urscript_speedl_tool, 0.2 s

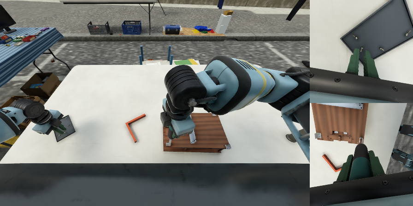R 65 370 170, 2 100 0, 31 0 -95, 33. L -514 575 261, 0 100 -1, 15 1 99, 11. Base. Camera 615, 0 78 62, 100 0 0

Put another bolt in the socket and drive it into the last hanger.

speedl(in_tool([0.002, 0.000, -0.052, 0.00, 0.00, 0.00]), a=5) # right
rq_move(255) # right
speedl(in_tool([0.000, 0.000, 0.000, 0.00, 0.00, 0.00]), a=5) # left
rq_move(229) # left
set_base([0.000, 0.000, 0.00])
